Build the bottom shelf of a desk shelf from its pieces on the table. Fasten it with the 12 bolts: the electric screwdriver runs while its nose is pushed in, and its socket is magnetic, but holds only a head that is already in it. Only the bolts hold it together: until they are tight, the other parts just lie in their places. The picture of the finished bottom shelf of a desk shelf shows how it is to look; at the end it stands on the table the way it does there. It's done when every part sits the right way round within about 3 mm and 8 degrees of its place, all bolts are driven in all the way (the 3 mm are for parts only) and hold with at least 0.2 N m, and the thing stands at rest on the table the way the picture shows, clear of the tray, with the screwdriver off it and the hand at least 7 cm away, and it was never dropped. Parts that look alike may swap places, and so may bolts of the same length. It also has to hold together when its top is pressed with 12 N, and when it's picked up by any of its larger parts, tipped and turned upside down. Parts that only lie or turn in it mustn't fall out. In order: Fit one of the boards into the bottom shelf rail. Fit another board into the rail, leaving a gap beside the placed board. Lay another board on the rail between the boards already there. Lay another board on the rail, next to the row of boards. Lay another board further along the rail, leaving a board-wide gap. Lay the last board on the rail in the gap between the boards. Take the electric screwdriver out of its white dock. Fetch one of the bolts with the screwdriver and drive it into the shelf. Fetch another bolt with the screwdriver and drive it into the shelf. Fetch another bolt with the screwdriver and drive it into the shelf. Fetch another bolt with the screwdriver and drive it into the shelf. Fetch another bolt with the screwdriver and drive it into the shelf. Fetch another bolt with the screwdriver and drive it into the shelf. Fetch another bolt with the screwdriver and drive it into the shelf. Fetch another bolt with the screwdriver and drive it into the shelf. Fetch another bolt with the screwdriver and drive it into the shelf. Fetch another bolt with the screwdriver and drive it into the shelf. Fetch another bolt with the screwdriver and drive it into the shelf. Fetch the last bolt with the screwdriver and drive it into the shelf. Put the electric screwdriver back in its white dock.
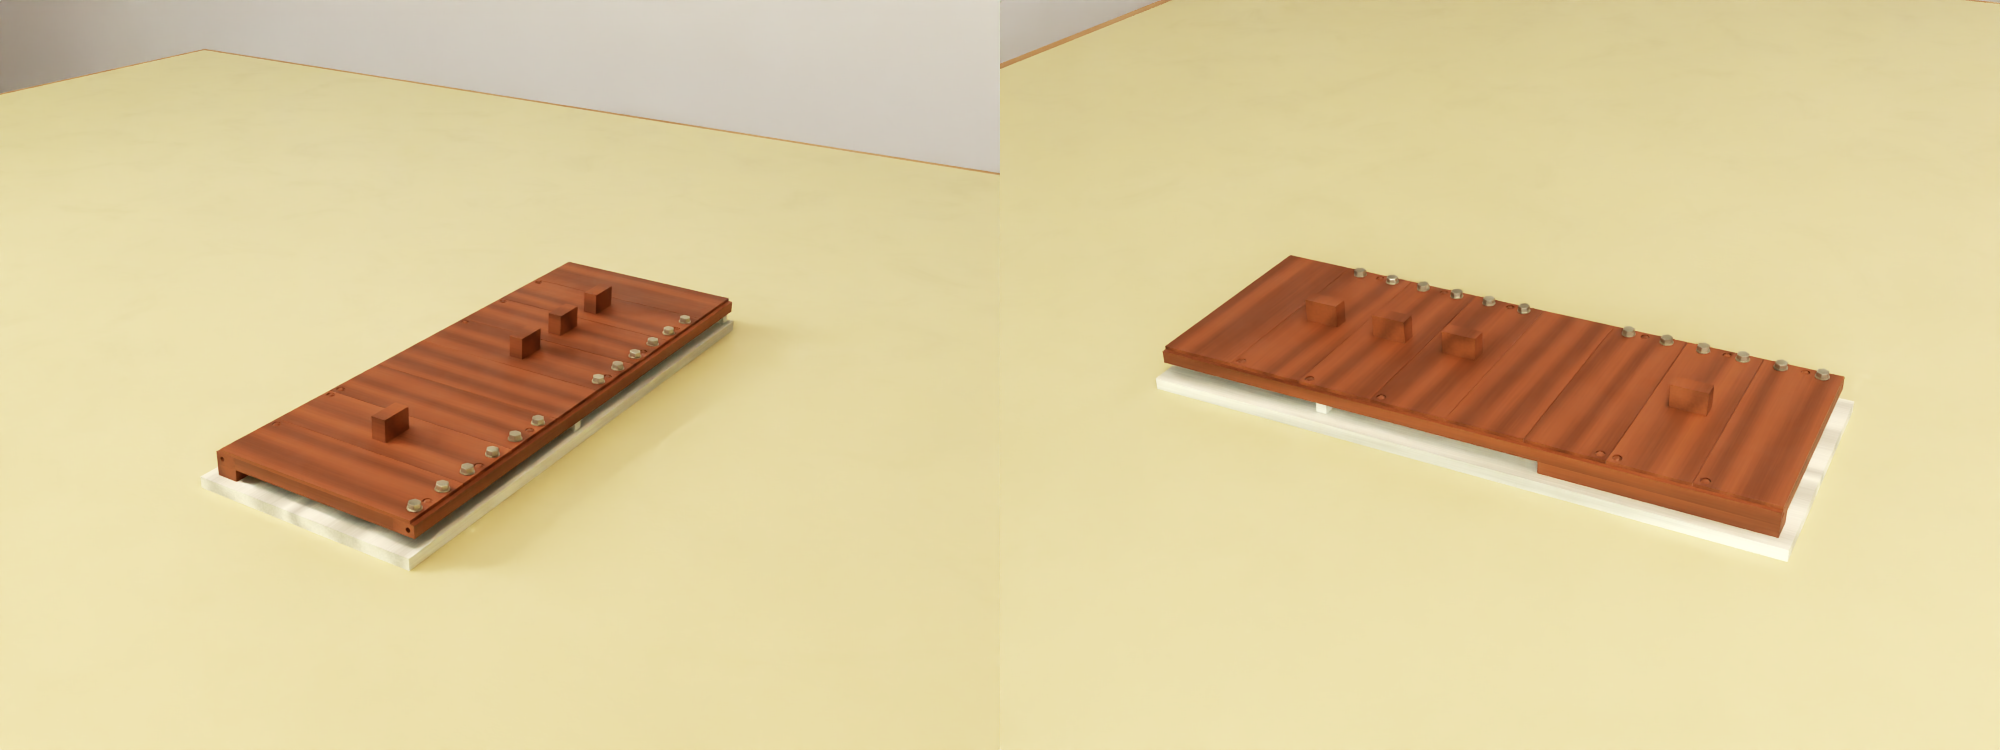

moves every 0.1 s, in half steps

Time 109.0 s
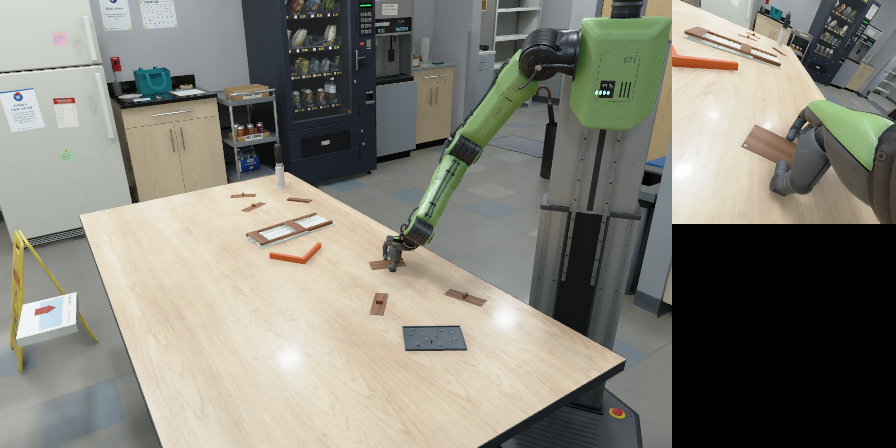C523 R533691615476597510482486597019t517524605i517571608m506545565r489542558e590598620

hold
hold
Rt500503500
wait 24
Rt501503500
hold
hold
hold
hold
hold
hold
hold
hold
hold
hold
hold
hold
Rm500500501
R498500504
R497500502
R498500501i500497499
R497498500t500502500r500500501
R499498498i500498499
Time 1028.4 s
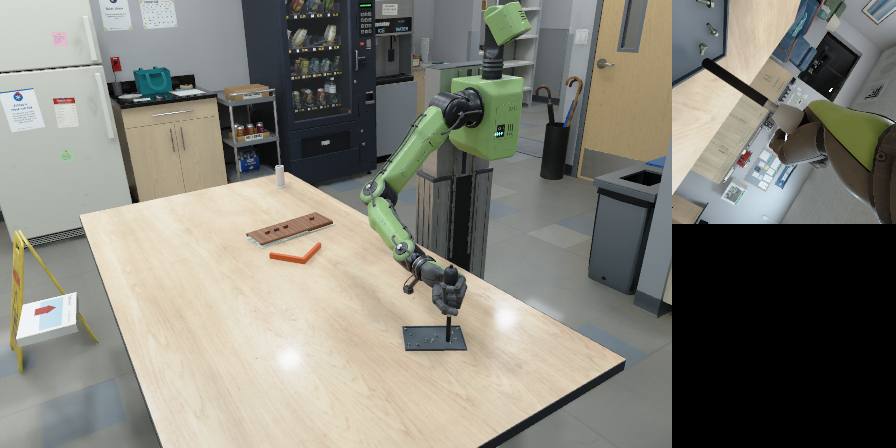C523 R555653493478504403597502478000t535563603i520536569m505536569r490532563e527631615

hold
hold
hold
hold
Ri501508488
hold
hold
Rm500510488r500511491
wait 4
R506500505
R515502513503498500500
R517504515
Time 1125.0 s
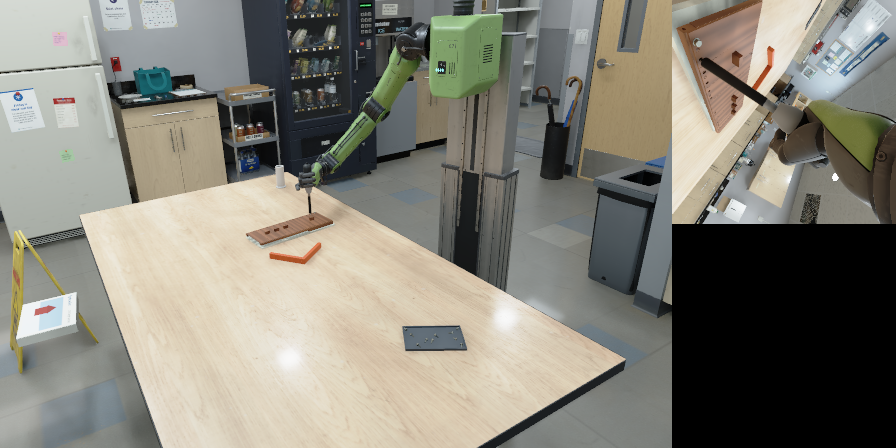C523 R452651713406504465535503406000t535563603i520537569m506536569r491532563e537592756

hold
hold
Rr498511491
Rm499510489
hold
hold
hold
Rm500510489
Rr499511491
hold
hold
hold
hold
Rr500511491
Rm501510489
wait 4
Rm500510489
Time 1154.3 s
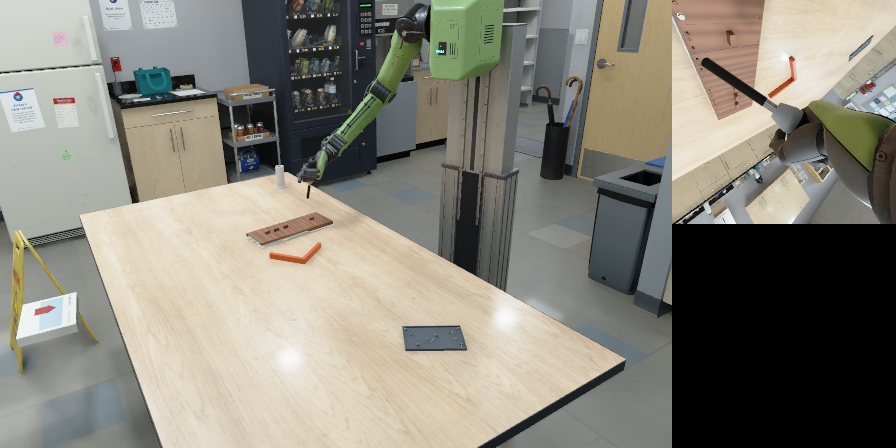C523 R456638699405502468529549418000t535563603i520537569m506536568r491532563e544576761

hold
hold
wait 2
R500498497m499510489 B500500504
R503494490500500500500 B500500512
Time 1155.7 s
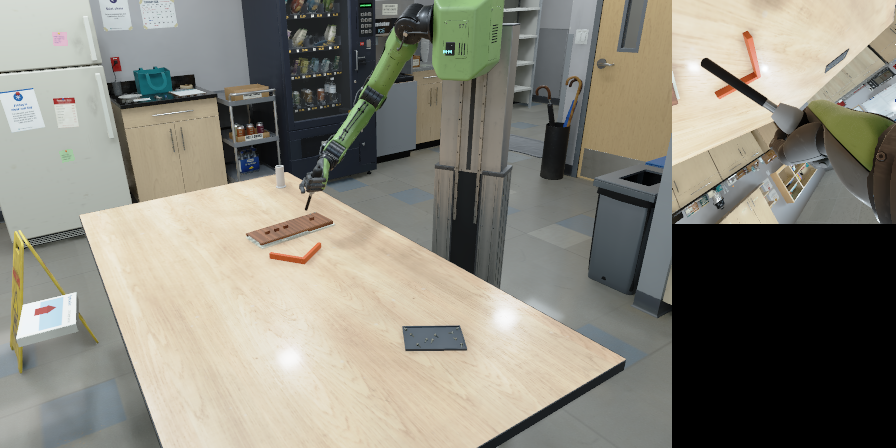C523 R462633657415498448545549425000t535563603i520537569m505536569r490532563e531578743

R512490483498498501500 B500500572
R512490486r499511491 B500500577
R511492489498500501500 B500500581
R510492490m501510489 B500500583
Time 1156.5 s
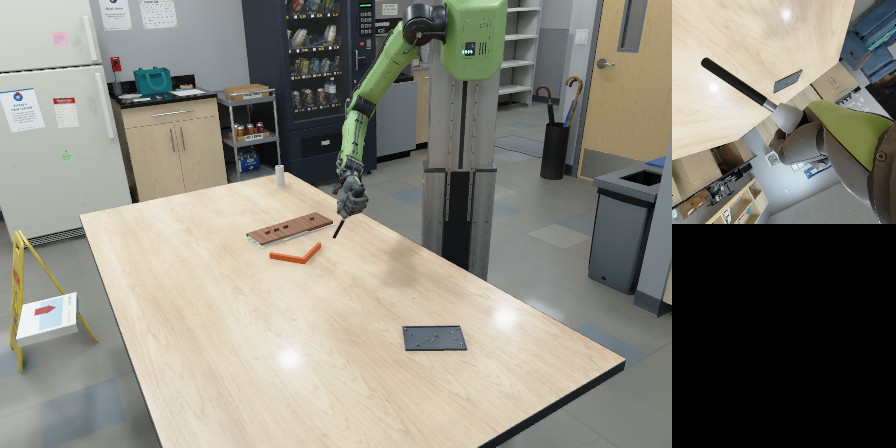C523 R497631592447495415573549452000t535563603i520537569m506536568r491532563e518580702

B500500586
B500500584
R500498503 B500500581
R495500504 B500500577
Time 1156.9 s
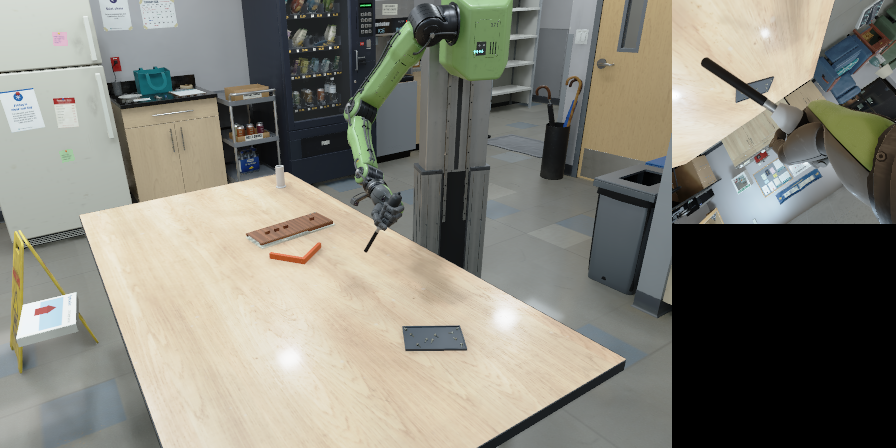C523 R528631566473495404583549474000t535563603i520537569m506536568r491532563e518580680

R491500505r498511491 B500500574
R488502504m499510489 B500500569
R485504504503500500500 B500500563
R482504504504500499500 B500500557
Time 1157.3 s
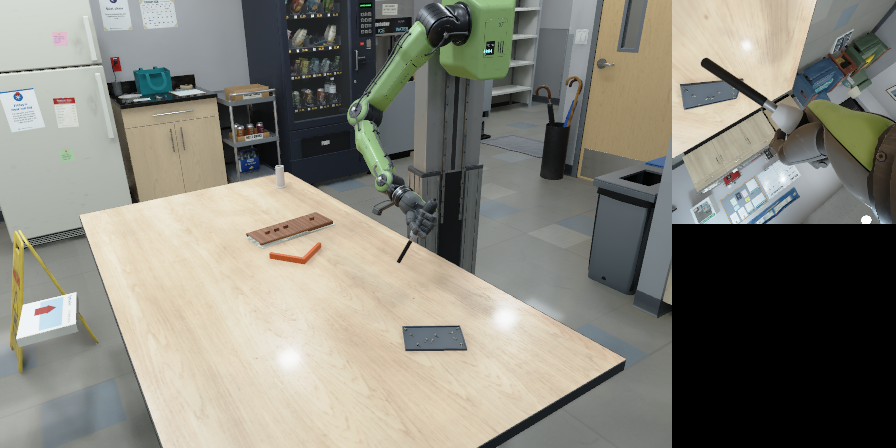C523 R550632554491496401587549490000t535563603i520537569m505536568r491532563e520579661

R481504505504500499500 B500500551
R478506504 B500500545
R477506503503500500500m500510489 B500500537
R476506501506500501500 B500500529
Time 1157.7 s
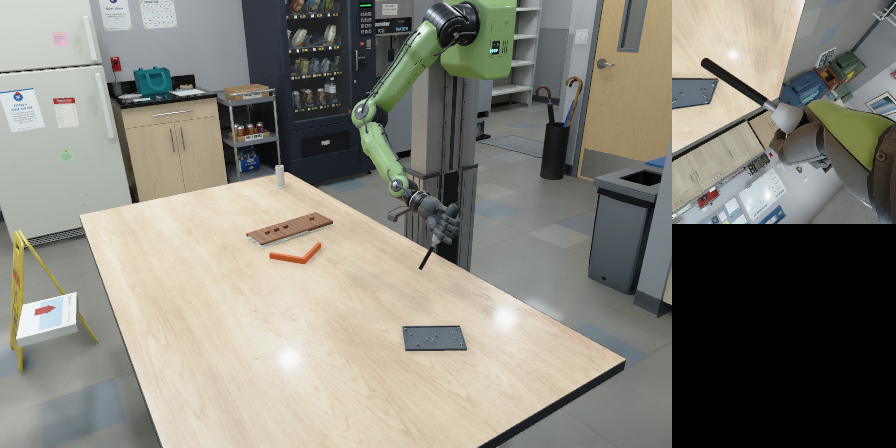C523 R567633546507498400587549505000t535563603i520537569m505536568r491532563e523578649

R473508501 B500500521
R470510501 B500500513
R470510501504502502500
R473510501506502501500 B506500501
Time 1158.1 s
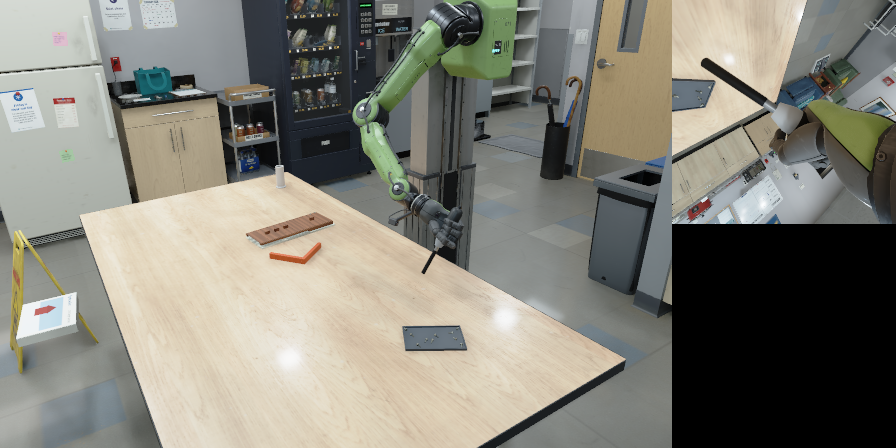C523 R568636544510500401587549509000t535563603i520537569m505536568r491532563e523576644

R478508502 B517500500
R487506500 B530500500
R497504492 B541500499
B550500499
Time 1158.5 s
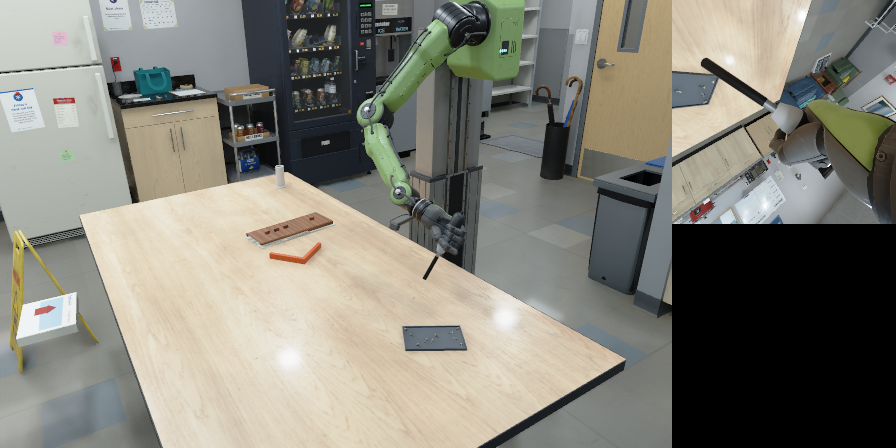C523 R568637538510501401587549509000t535563603i520537569m505536568r491532563e528575634

Rr500511492 B558500500
Rm501510489 B563500500
B567500500
Ri501507489 B567500499
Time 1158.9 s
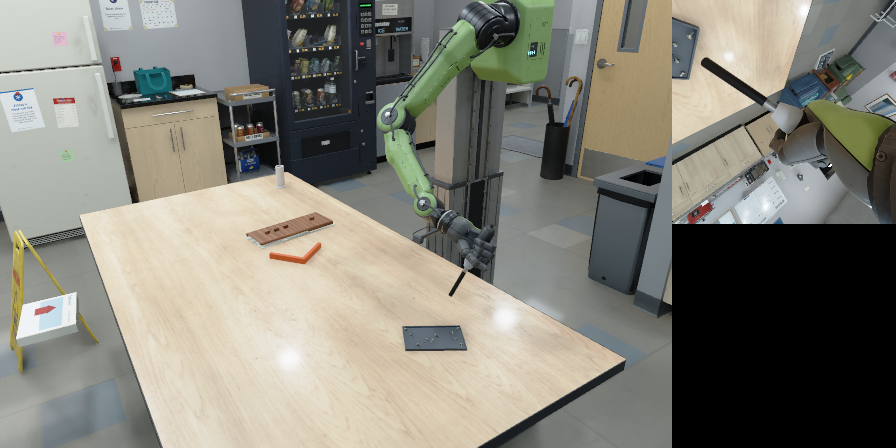C523 R583637513510501401587549509000t535563603i520537569m506536568r491533563e542575612

B566500500
R501498502m500510489r499511491 B561500500
B555500500
B547500499
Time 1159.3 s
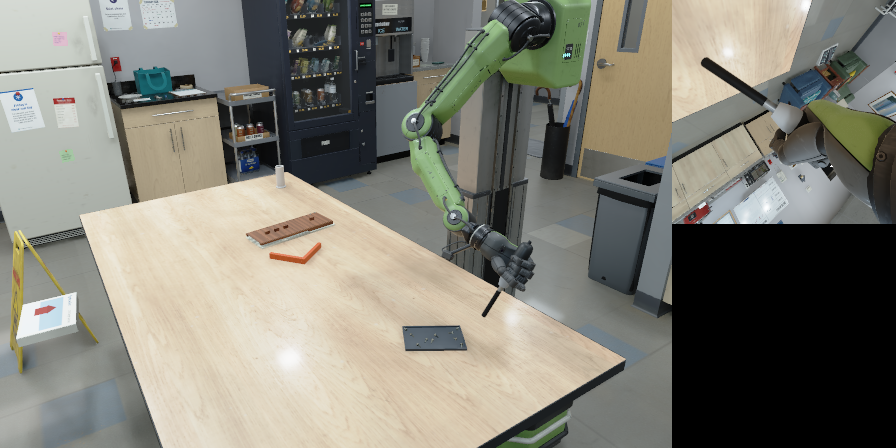C523 R597637490510502400587549509000t535563603i520537569m506536568r491533563e555576590

B536500500
Rr498511491 B525500500
Rm499510489 B512500500
R493498508 B503500494
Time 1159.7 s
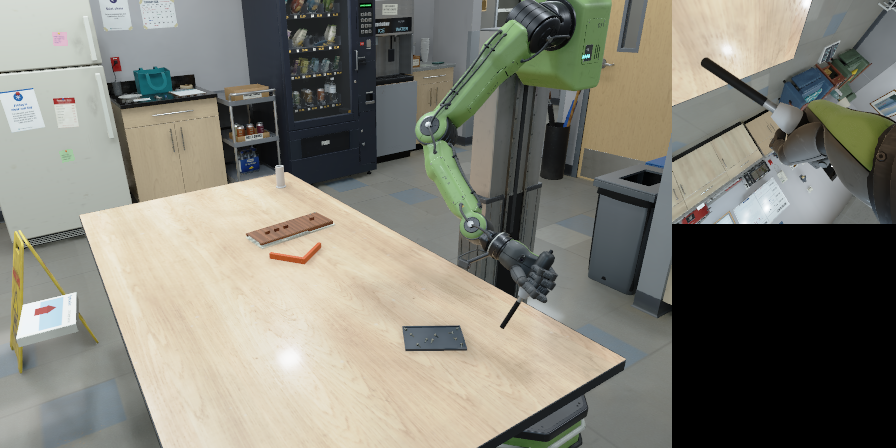C523 R603638480510502400587549509000t535563603i520537569m506536568r491533563e561576580

R483502508503500500500 B499500482
R466508506504502499500 B499500466
R450516504506502501500 B500500450
R441522505506502501500m500510489 B500500438
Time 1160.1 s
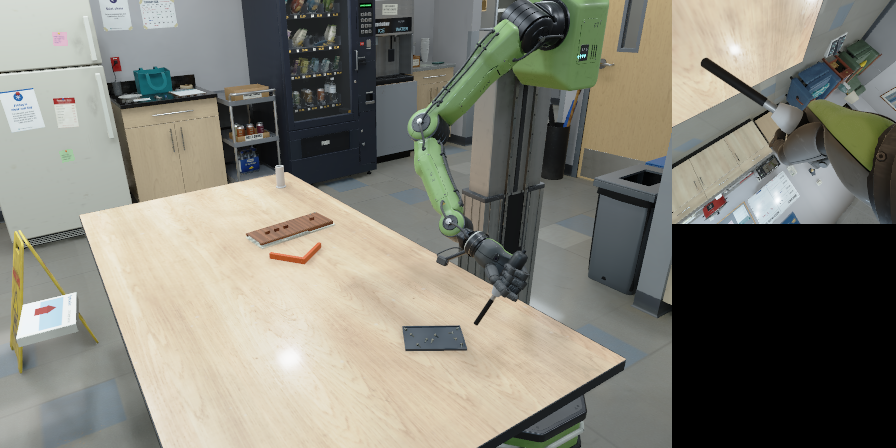C523 R584640486500504400587549502000t535563603i520537569m505536568r490533563e557575587

R441522513504504499500 B500500431
R454516516 B500500428
R473508514r499511491 B500500429
B500500434
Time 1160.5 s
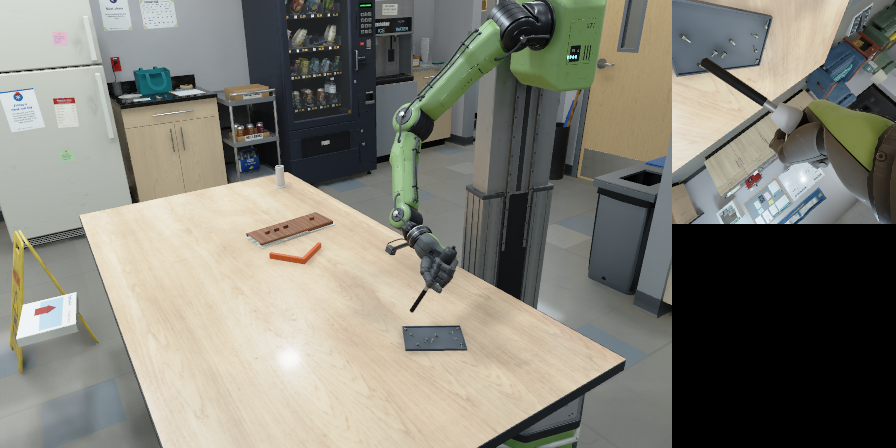C523 R547643506478505403586548483000t535563603i520537569m505536568r490533563e550574605

R511496494 B500500444
R528490484501500502500 B500500456
R542482475500498503500 B500500472
R552476472 B500500488
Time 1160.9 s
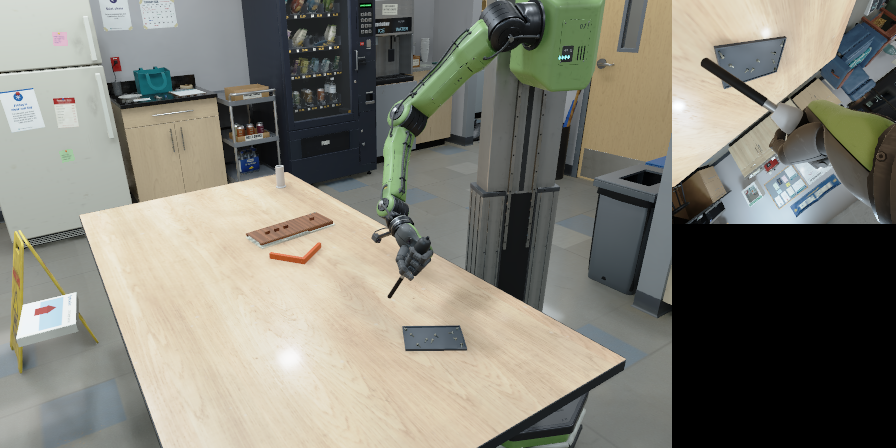C523 R536642518466504406583549472000t535563603i520537569m505536568r491533563e548574619

R554474471498498501500
R546478477498498501500
R530484487498498501500m501510489r500511491
R515492496
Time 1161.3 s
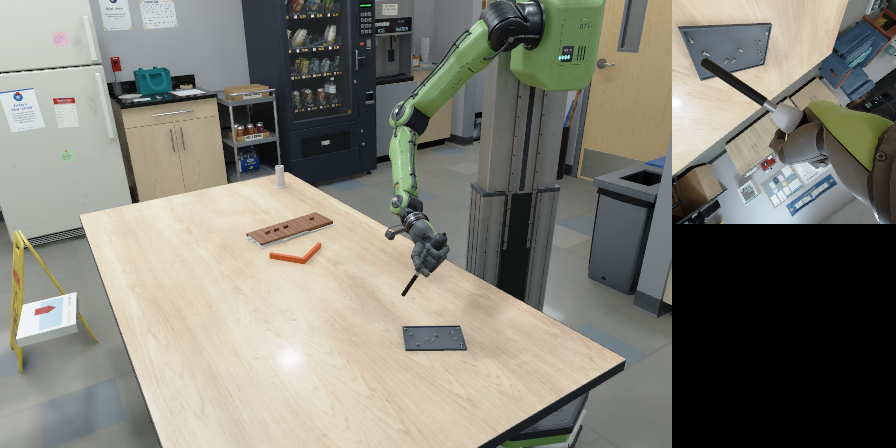C523 R545638513467502406582549472000t535563603i520537569m505536568r491533563e549575620

R506496501
Rm500510489
hold
R500498500
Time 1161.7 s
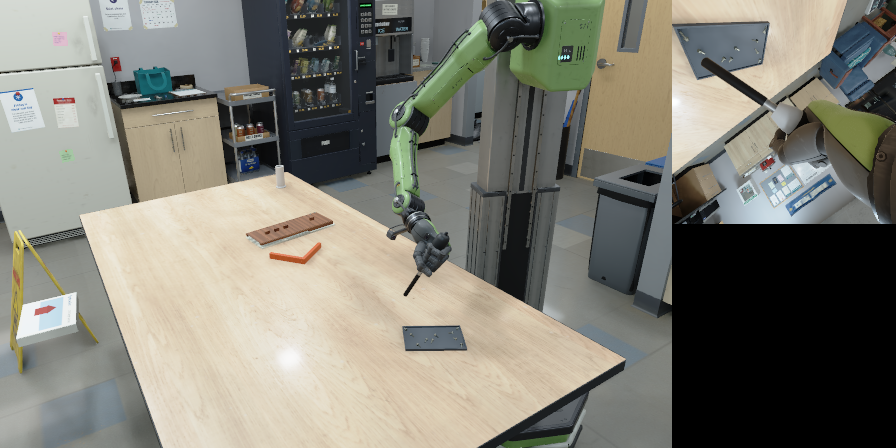C523 R546637513467502406582549472000t535563603i520537569m506536568r491533563e550575620

R500498500500500500500r499511491
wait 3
Rm499510489r498511491
hold
hold
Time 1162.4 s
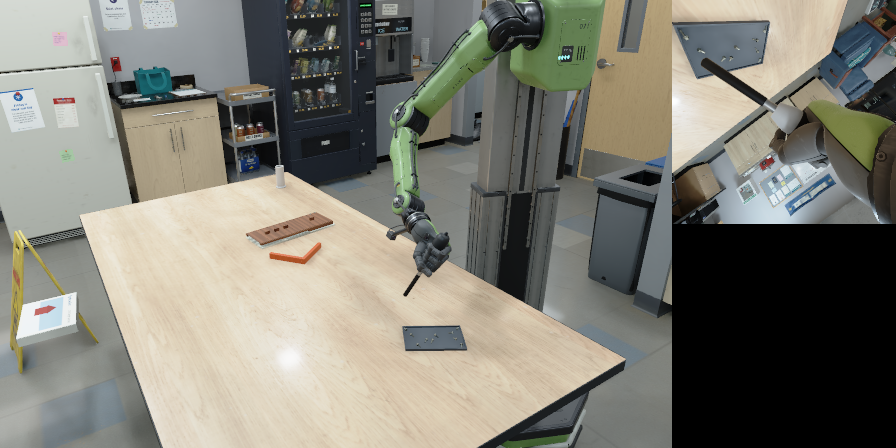C523 R546637513467502406582549472000t535563603i520537569m505536568r490533562e550575620

R501500502502500499500
R503504500505504494500
R504510499509510488500
R508516497511514481500
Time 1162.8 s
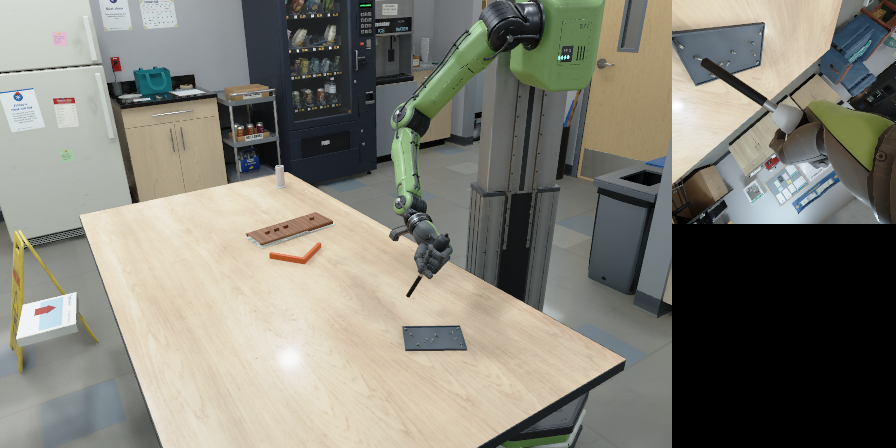C523 R546639512463507407584546470000t535563603i520537569m505536568r490533562e551576620

R509520498513518475500
R509522498514522472500m500510489r499511492
R508522497514522472500
R506522498515522473500
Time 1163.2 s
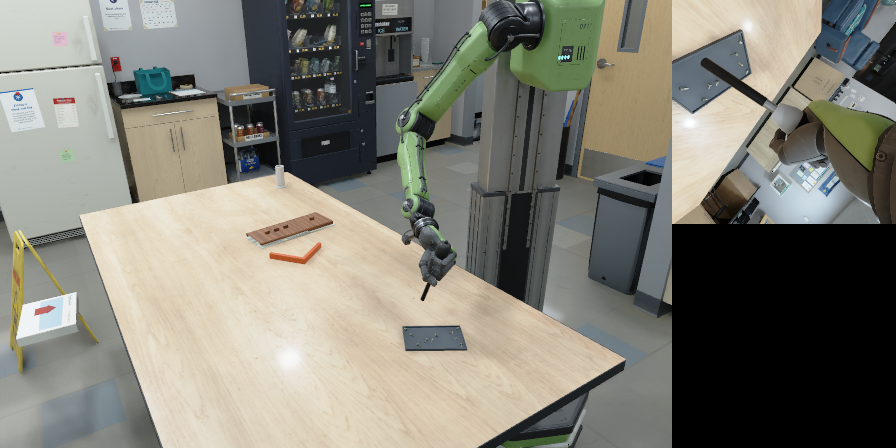C523 R547645512452523415586532460000t535563603i520537569m505536568r491533563e554579619

R507522499515522473500
R508522501515524473500
R508522501515524473500
R508520501513524475500
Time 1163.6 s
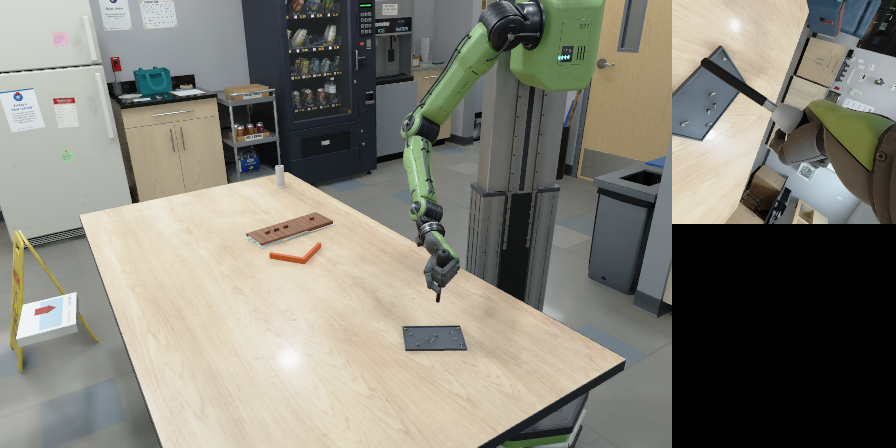C523 R548651512445539426583522449000t535563603i520537569m505536568r491533563e557582618

R506520501512524473500m501510489
R507520502512524473500
R508520501513526475500
R508518501512526476500
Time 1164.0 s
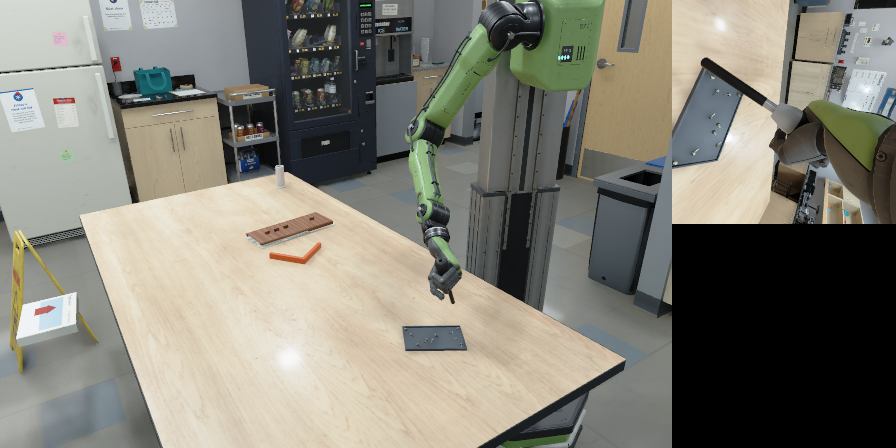C523 R549657512441557443574511434000t535563603i520537569m506536568r491533563e561585616

R510516503512526476500
R509518505512526476500r500511491
R509516505512526476500m500510489
R509518505512528476500
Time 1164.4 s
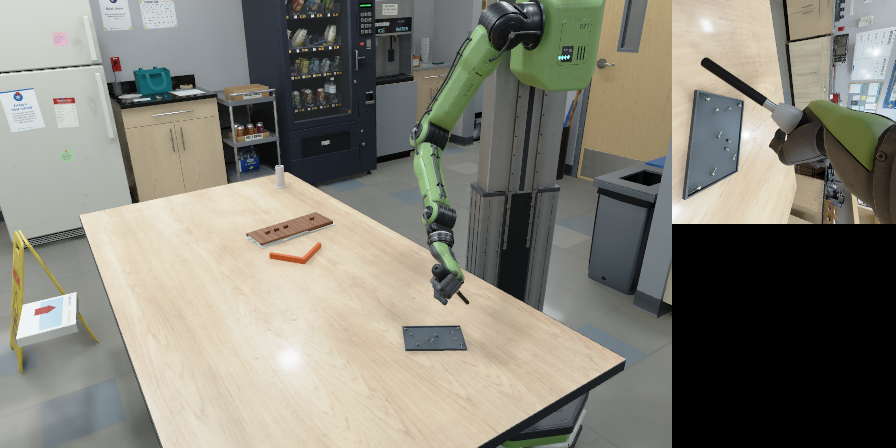C523 R550662513442570459561504421000t535563603i520537569m506536568r491533563e563587613

R511516504510528477500r499511491
R512516506511528479500
R512514506511528479500
R512512506510530480500m499510489
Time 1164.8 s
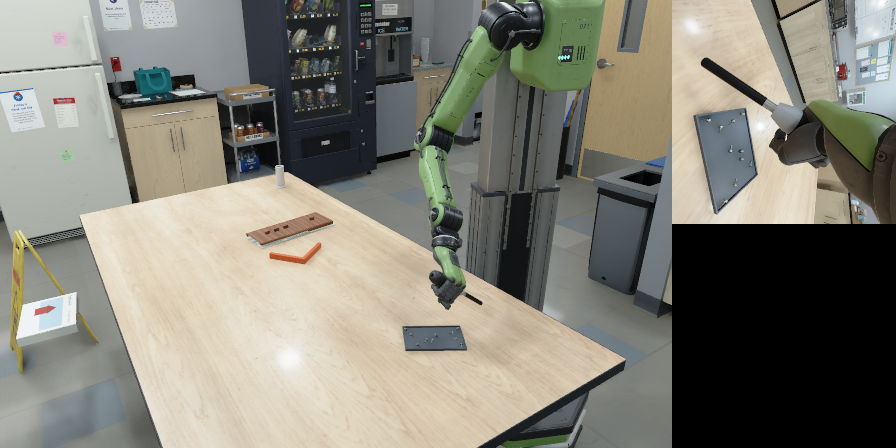C523 R552666514447581476544502410000t535563603i520537569m506536568r491533563e566589611

R511514507510530480500
R512514506510530480500
R512512506510530480500
R513512507510532480500r498511491
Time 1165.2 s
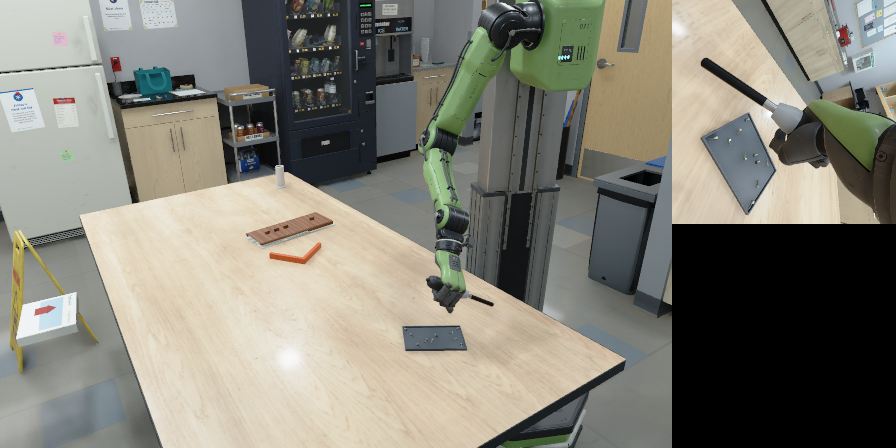C523 R554669516456589493523504403000t535563603i520537569m505536568r491533563e569590608

R513512507509532483500
R512512506509532483500
R512510509509532483500
R513510507508532484500r499511491
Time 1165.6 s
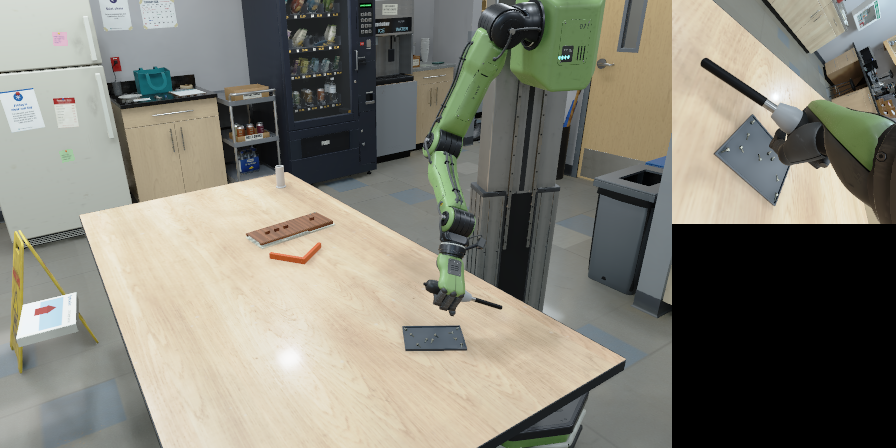C523 R557672518467594508500509400000t535563603i520537569m505536568r490533563e571591604

R513510507509532485500
R513508507509532485500m500510490
R513506507509534485500
R513508510510534487500
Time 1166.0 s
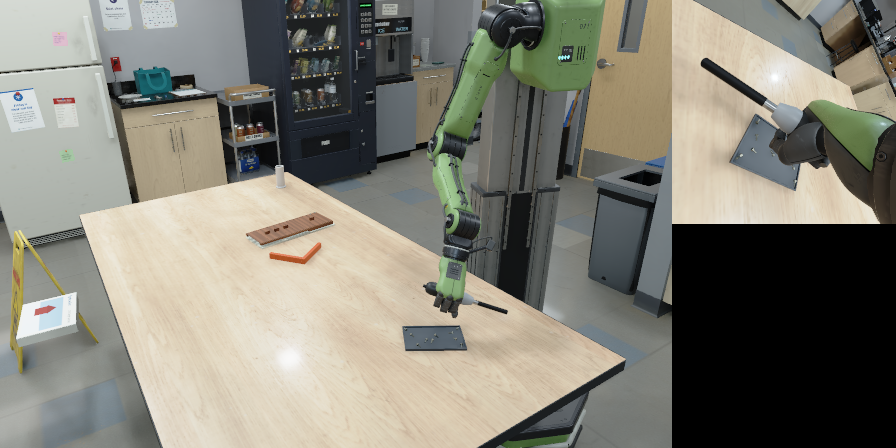C523 R560674521480596521477516404000t535563603i520537569m505536568r490533563e574592601

R515508509509534488500m501510489
R515506509509534488500
R513504510508534491500
R513504510508534491500
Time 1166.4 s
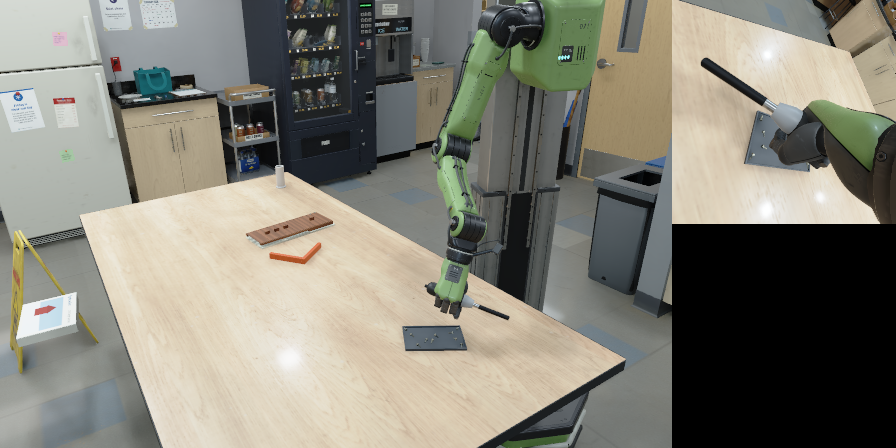C523 R563676523494595530456524414000t535563603i520537569m506536568r491533563e576593597

R514506512509534493500
R514504512509536493500
R513502510508536494500m500510489r500511491
R514504512509534495500
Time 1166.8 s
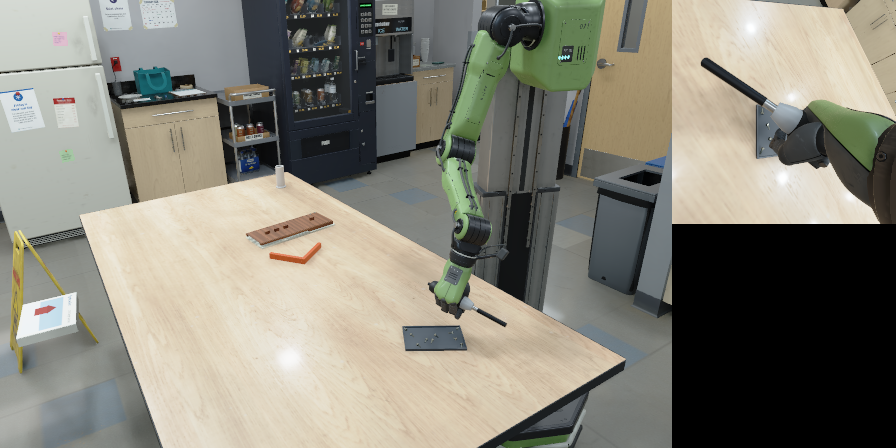C523 R566677526507593536437532430000t535563603i520537569m506536568r491533563e578594594

R515504513509534495500
R517502515510536497500r499511491
R515502516510536497500
R514502515512536499500
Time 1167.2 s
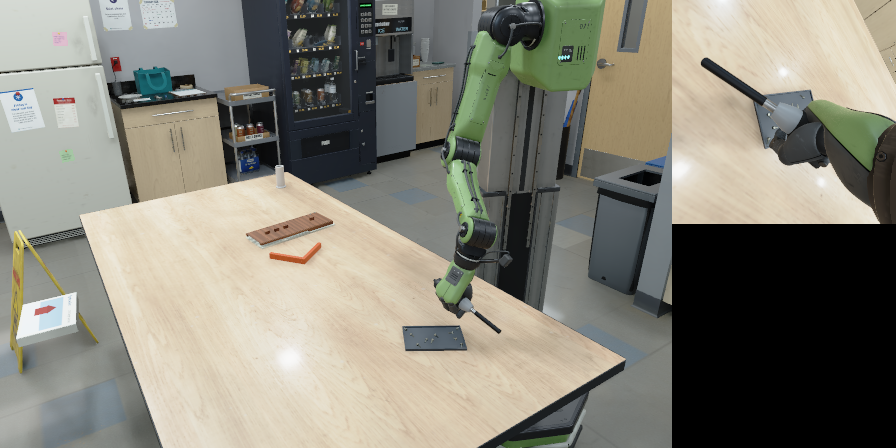C523 R570678529519590540422539451000t535563603i520537569m506536568r491533563e581594590

R515502516510534500500
R516500518511534501500m499510489
R516500518511536501500
R516500518512536503500
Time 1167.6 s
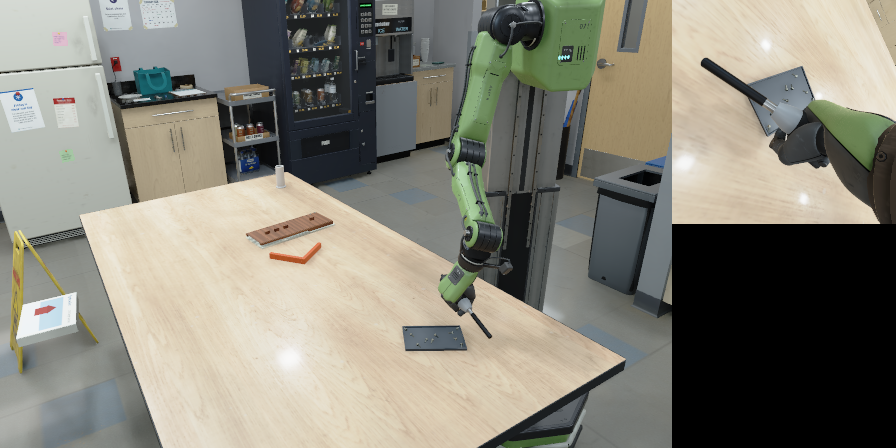C523 R574678533529587541412541476000t535563603i520537569m505536568r491533563e584594587

R518500519512534503500
R519500521512534506500
R518500524512534506500
R517498525513534507500
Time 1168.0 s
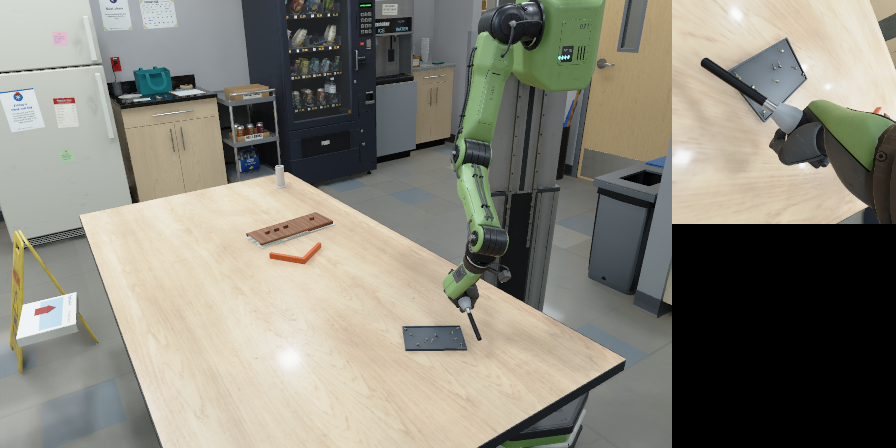C523 R578679537536584540408539500000t535563603i520537569m505536568r491533563e587594584

R518498524515532509500
R520500525515532509500r498511491
R520498525513532510500m500509489
R516498523513526510500
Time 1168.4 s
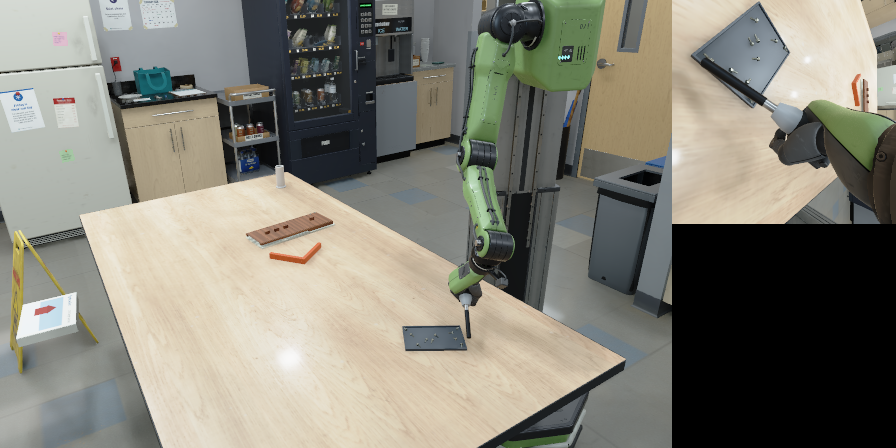C523 R583679542540583540409530528000t535563603i520537569m505536568r490533563e590594581

R513498520511520507500
R509498511506512505500r499511491
Rm501510489
hold
